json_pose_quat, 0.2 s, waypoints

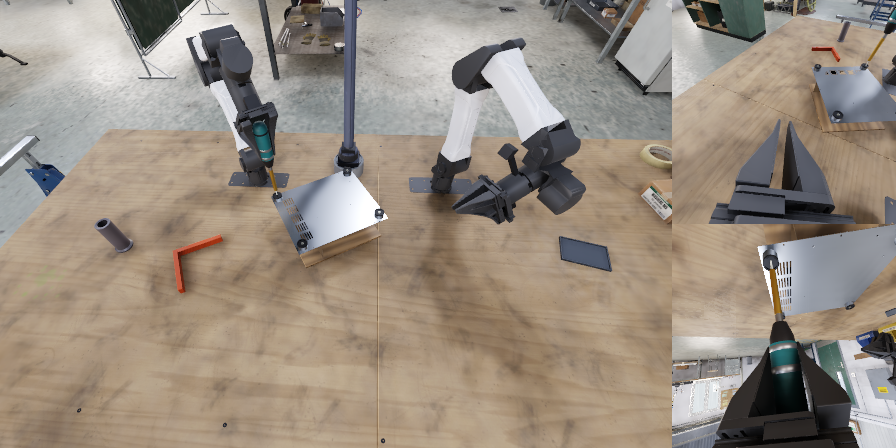R 217 -188 240, 56 40 -73, -59 81 0, 33. L 346 256 215, 40 -81 -44, -92 -37 -16, 11. Camera 806 51 719, -62 -8 -78, -8 100 -4
{"right": {"position": [0.217, -0.188, 0.240], "rotation": [0.351, -0.286, 0.884, 0.114], "gripper": 0.033}, "left": {"position": [0.346, 0.256, 0.215], "rotation": [0.238, 0.678, -0.510, 0.472], "gripper": 0.011}}

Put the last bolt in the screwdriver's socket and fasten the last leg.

{"right": {"position": [0.218, -0.187, 0.240], "rotation": [0.353, -0.286, 0.883, 0.115], "gripper": 0.023}, "left": {"rotation": [0.239, 0.678, -0.511, 0.472]}}
